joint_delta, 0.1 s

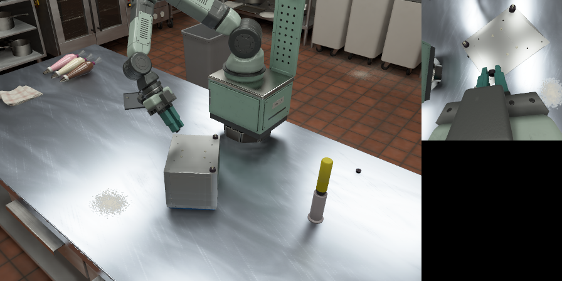R joints 57 54 56 117 -9 43 -102, 386 -7 200, -11 61 -78, 98 18 0, 16. Camera 1136 790 892, -62 -54 -57, -66 75 0

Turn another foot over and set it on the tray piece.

R393366421556450416621484
